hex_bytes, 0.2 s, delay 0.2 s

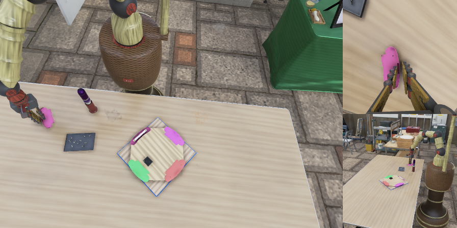R -648 933 415, -7 100 -4, -86 -9 -49, 15. Base. Camera 959, 7 89 45, 100 -8 0

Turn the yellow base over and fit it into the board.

8077FB80180B7FF802FE5800800800
